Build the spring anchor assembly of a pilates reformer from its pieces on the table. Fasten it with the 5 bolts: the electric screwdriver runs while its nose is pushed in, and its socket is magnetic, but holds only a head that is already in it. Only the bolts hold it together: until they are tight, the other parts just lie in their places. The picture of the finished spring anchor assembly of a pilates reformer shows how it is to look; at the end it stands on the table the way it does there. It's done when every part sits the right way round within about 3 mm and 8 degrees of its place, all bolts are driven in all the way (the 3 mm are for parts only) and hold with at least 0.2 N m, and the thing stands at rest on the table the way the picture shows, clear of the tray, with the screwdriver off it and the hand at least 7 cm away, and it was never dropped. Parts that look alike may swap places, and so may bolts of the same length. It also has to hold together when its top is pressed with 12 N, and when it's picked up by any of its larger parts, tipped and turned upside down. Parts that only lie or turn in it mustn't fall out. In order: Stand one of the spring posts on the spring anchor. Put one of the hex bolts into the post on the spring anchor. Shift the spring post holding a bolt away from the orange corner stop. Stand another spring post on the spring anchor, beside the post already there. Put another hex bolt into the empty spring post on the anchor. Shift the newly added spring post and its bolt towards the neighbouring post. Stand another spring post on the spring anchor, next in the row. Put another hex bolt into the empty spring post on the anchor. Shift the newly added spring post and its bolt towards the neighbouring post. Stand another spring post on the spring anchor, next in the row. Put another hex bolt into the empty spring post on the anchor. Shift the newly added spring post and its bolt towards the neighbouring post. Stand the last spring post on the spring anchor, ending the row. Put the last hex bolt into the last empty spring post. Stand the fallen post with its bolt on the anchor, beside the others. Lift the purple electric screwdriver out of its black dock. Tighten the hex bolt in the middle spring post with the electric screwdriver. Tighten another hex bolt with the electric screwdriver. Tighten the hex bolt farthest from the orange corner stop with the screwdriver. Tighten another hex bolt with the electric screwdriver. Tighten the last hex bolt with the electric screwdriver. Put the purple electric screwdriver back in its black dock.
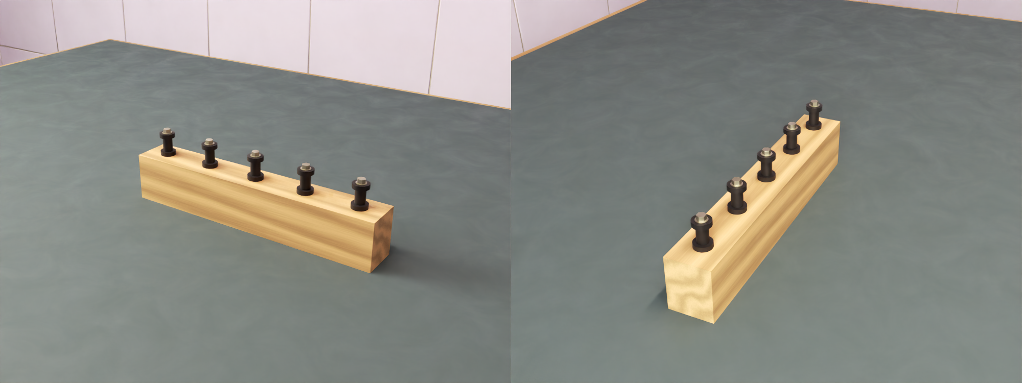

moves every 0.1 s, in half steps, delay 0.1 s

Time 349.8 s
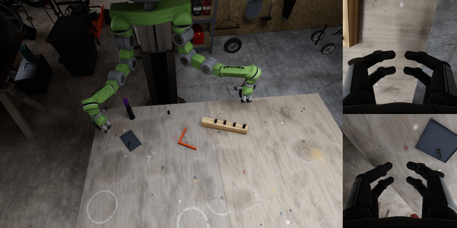C554 R367787431500600500588499453028t518478647i518522647m482522647r482478647e391743503 L607787479502600501495499600016t518516631i518484631m482484631r482516631e549746523

hold
hold
Rt500497501i500503501m500503501r500497501
Rt500487503i500517504m500517504r500483504
Rt500465504i500533504m500533504r500467504
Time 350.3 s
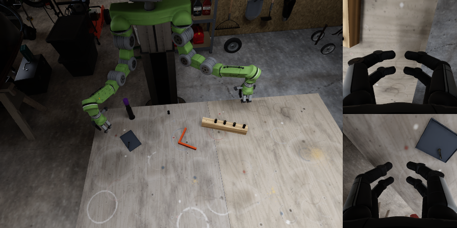C554 R367787431500600500588499453029t518477647i518522647m482522647r482478647e391743503 L607787479502600501495499600016t518516631i518484631m482484631r482516631e549746523

Rt500457500i500544500m500544500r500455500
Rt500464496i500533497m500533497r500467497
Ri500522495m500522495r500478495
Rr500491497
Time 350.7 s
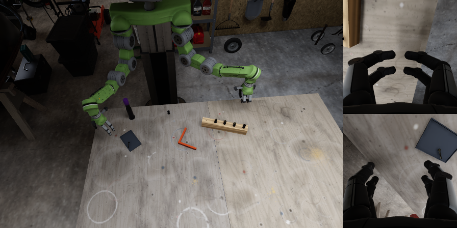C554 R367787431500600500588499453114t518434649i518564650m482564650r482435650e391743503 L606787479502600501495499600016t518516631i518484631m482484631r482516631e549746523

hold
hold
Rt500499500
hold
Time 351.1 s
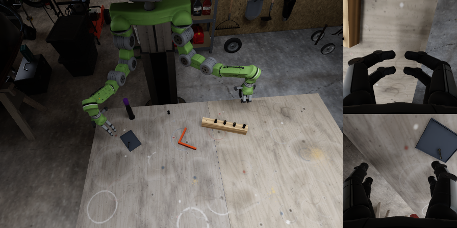C554 R367787431500600500588499453126t518426647i518574647m482574647r482427647e391743503 L607787479502600501495499600016t518516631i518484631m482484631r482516631e549746523

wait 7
R498500502
R497502503500498502500
R495506503499496506500
R493510504498494511500
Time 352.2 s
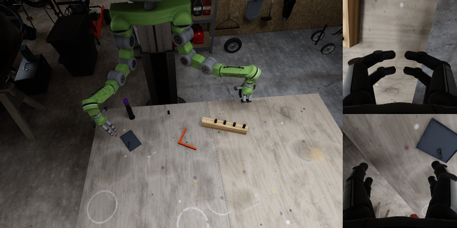C554 R367788431499600500589500454126t518426647i518574646m482574646r482427647e391743503 L607787479502600501495499600016t518516631i518484631m482484631r482516631e549746523

R491514504497492515500
R489518505498490519500
R487520505497486523500e518516514
R484522504498484527500
